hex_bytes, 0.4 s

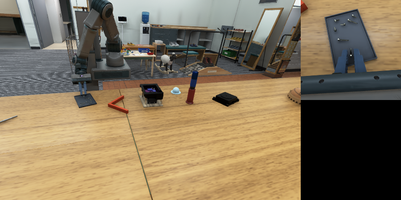R -385 437 860, 25 71 -66, -93 -1 -36, 12. Base. Camera 458, 3 47 88, 100 -6 0

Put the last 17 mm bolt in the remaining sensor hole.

801802816800800800E3A800800800
